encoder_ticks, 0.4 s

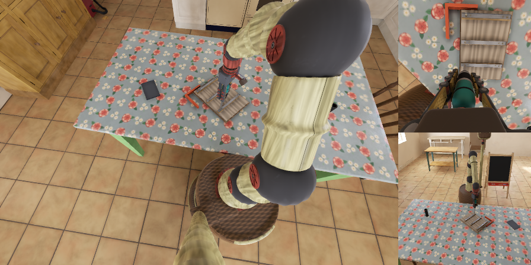R joints 15 -1 31 104 0 46 -43, 487 -120 944, 0 0 -100, 47 -88 0, 34. Torso joints 154. Base. Camera 35 171 1622, 38 -13 -91, -31 -95 0
2216,2035,2402,3232,2050,2572,1562,34,154,0,0,2048

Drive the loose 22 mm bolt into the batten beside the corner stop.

2209,2031,2386,3222,2048,2604,1570,0,155,0,0,2048
